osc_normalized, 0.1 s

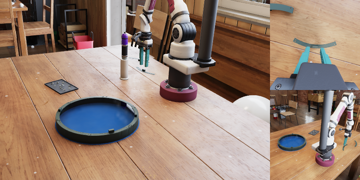R -3 -328 45, 0 1 -100, -22 98 1, 30. Camera 787 1018 585, -44 -80 -41, -88 47 3

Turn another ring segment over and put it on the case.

[0.000, 0.001, -0.049, 0.000, 0.000, 0.000, 0.25]
